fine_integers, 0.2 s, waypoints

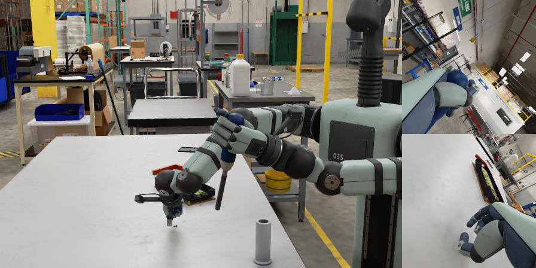R 502 -356 11, -7 -6 -100, -70 -71 9, 6, tips 14 26 90, 15 53 92, 6 37 62, -8 34 55. L 692 63 421, 39 -82 43, -87 -47 -11, 0, tips 30 -53 86, 16 -30 65, 4 -27 63, -7 -23 60. Base. Camera 1279 765 589, -61 -76 -22, -78 62 -1
50247,-35598,1149,28280,-11631,-562,605,1419,2600,9034,1475,5255,9161,562,3673,6186,-839,3377,5532,69212,6310,42104,10904,-7889,18707,0,3050,-5327,8614,1640,-2961,6537,446,-2707,6303,-736,-2313,5951,0,0,0

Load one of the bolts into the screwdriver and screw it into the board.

50676,-35864,558,28306,-11533,-416,600,1423,2580,9038,1423,5255,9149,560,3673,6196,-842,3377,5542,69208,6318,42163,10934,-7912,18695,0,2846,-6291,7982,1679,-3674,4255,546,-3507,4203,-886,-3620,3956,-8,-5,0
